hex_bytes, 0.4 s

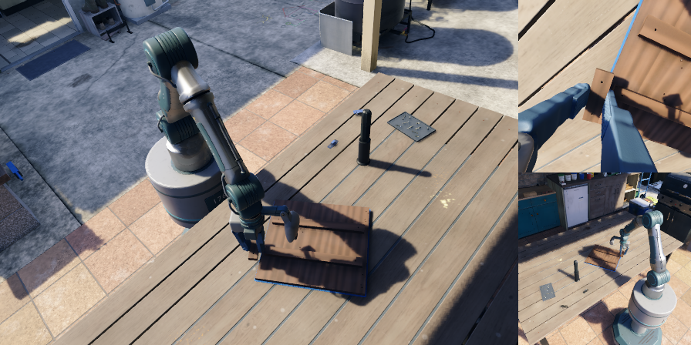R -146 954 611, -1 100 0, 99 1 -14, 24. Base. Camera 1770, -11 72 69, 99 15 0

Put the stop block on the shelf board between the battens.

986C6C8058067FF880FFF800800800
